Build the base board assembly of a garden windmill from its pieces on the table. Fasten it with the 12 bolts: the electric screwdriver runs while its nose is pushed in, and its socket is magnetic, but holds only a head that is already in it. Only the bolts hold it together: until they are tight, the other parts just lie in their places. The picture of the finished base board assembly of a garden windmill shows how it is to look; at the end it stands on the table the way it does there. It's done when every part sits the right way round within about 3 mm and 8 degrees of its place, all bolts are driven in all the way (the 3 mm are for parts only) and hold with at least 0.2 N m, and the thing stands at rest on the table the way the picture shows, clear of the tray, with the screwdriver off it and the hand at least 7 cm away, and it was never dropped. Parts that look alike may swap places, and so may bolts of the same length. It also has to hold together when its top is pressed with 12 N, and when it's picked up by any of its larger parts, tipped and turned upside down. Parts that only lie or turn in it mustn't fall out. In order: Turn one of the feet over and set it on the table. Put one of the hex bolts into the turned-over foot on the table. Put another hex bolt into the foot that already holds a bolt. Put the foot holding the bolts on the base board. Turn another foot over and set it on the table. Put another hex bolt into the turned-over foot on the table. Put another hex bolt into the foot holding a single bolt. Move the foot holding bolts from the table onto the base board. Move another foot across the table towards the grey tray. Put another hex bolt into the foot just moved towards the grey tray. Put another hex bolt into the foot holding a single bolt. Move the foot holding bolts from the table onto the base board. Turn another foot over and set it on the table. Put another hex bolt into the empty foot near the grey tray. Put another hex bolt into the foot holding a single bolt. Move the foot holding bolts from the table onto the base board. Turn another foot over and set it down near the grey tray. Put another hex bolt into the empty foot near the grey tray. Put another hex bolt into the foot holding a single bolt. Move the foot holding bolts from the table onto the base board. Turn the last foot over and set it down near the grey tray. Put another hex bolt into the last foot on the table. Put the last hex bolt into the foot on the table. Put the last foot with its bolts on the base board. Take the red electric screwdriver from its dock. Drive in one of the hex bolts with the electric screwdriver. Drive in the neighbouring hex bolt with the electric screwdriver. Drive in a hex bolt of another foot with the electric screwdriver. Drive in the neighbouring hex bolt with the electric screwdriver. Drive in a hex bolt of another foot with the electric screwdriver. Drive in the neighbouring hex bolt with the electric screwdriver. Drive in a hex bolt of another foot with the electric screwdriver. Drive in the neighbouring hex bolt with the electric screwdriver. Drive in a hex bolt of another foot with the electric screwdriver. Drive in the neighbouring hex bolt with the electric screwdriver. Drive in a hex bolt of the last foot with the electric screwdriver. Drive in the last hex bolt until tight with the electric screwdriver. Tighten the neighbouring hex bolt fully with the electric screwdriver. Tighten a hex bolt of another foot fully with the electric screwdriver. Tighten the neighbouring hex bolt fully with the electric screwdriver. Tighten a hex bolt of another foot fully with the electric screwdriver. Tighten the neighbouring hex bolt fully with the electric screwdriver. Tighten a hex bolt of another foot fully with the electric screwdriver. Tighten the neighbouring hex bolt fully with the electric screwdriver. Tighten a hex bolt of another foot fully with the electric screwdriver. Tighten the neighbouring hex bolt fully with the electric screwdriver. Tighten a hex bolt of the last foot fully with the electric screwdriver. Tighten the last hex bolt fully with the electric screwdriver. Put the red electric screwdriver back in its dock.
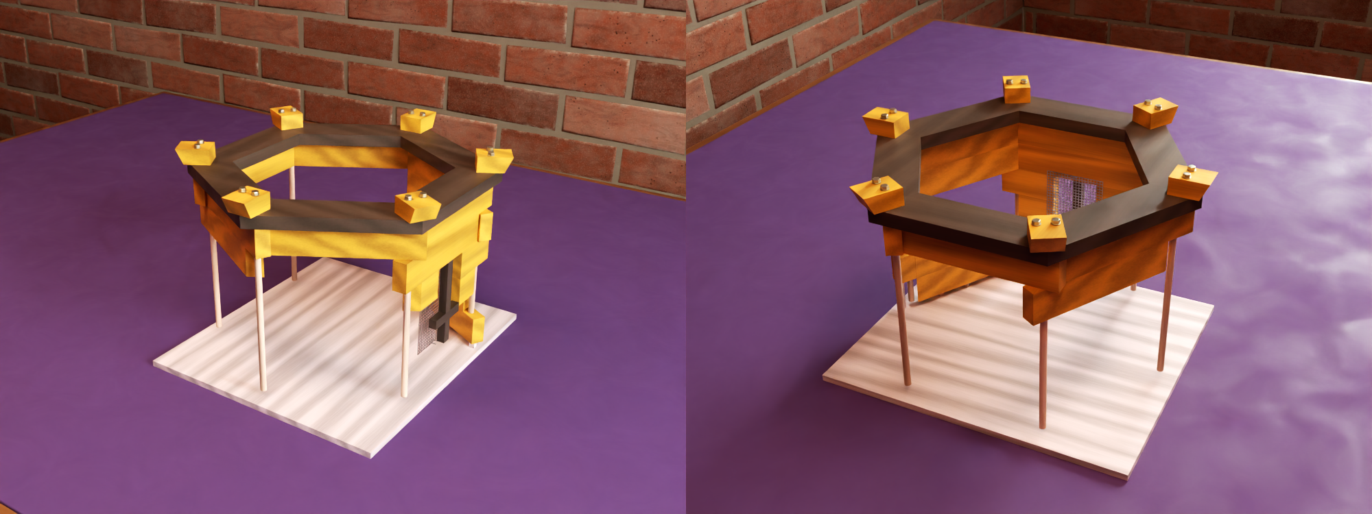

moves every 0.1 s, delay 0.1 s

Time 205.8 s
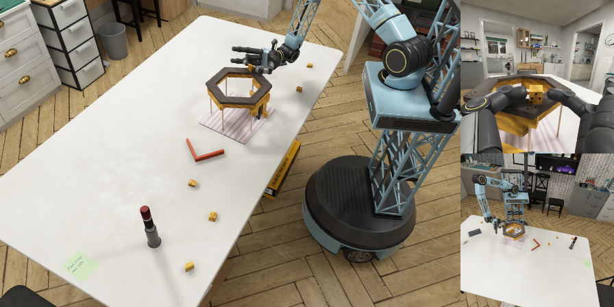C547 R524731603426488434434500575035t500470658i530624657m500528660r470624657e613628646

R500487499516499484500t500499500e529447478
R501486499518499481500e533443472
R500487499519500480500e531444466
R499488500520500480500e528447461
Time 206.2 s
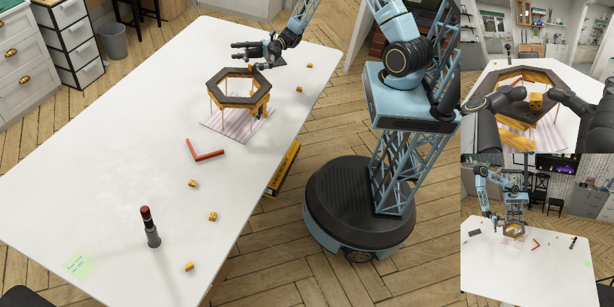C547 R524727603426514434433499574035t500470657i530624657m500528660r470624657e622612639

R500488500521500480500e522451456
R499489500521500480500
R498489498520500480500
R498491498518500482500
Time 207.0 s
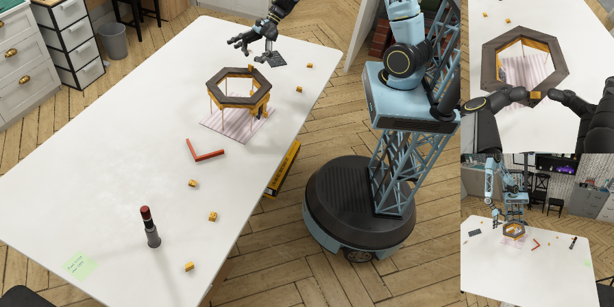C547 R524720604453579460433497574036t500469657i530624657m500528660r470624657e627580597

R500503499512500488500
R500504498511500488500
R499505498511500488500
R499506498512500488500
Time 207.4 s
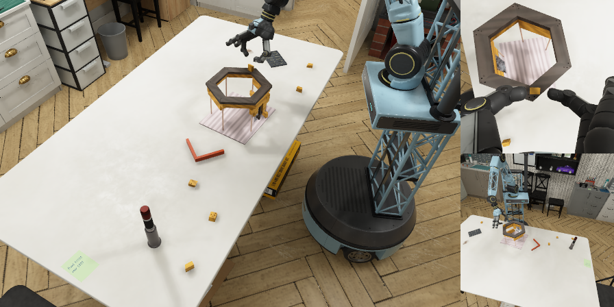C547 R524721604467591474433497574036t500469657i530624657m500528660r470624657e622578585

R499506498512501488500
R500506497513501488500e482503475
R500507498513500487500
R500509499513500486500
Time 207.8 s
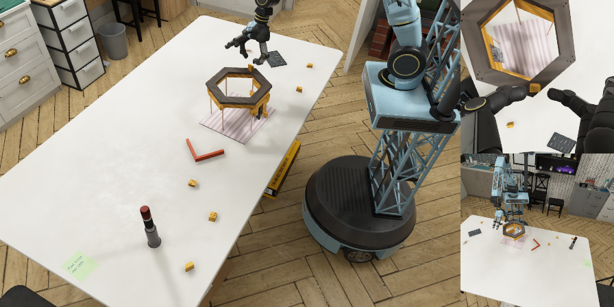C547 R524723603480597488433495574036t500469657i530624657m500528660r470624657e617578578

R499510499512500487500
R500507499509500491500
R501503500
hold
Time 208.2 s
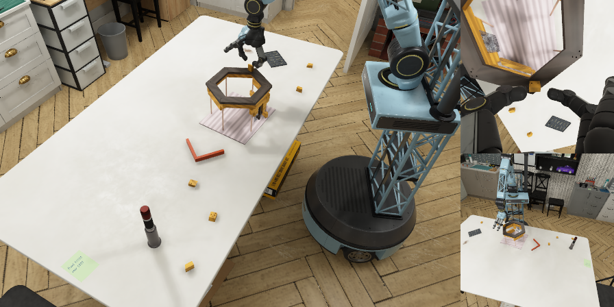C547 R524726603495600503433495574036t500469657i530624657m500528660r470624657e609581569

hold
hold
hold
hold
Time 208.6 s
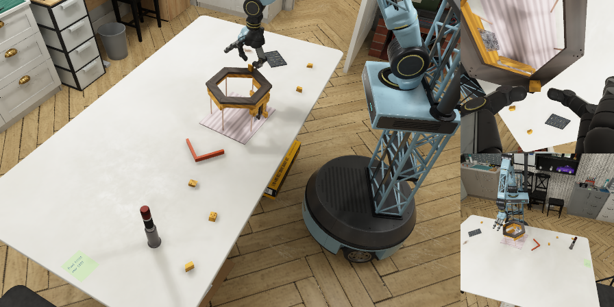C547 R524726603496600504432495573036t500469657i530624657m500528660r470624657e608582568

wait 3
R500503500
R501508499
R501511499
R501511500500499500500
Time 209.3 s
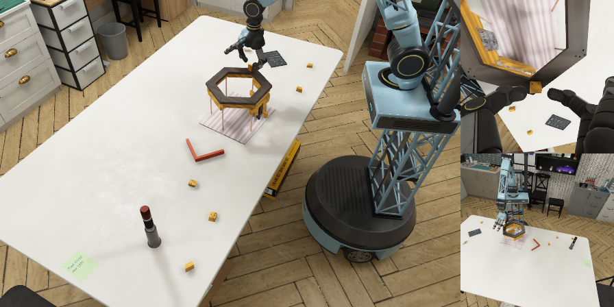C547 R524729603497600504432495573036t500469657i530624657m500528660r470624657e607582568

R501508500
R501507500
R500505500
R500504500
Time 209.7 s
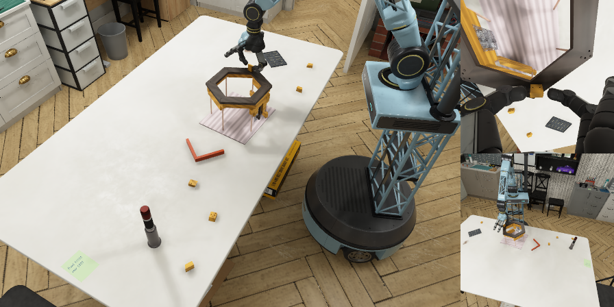C547 R524732603497600504432495573036t500469657i530624657m500528660r470624657e605583569

R500502500
R500502500
hold
hold
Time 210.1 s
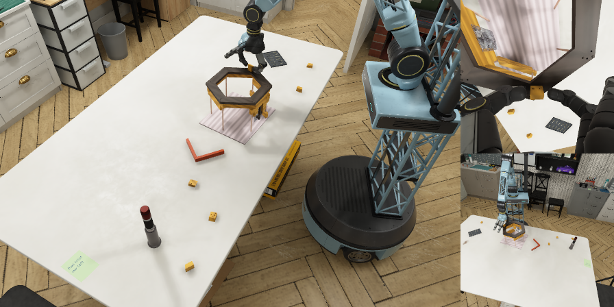C547 R524733603497600504432495573036t500469657i530624657m500528660r470624657e604584569

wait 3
Rt500503501m500497500
Rt500505501m500495500
Rt500505500m500495500
Rt500504500m500495500
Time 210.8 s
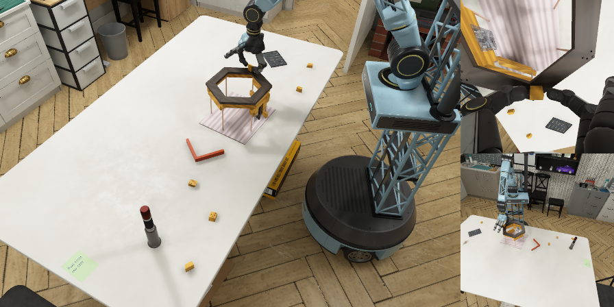C547 R524733603496600504432495573032t500471658i530624657m500526660r470624657e604584569

Rt500503500m500495500
Rt500503500m500495500
Rt500503500m500495500
Rt500499499m500499499
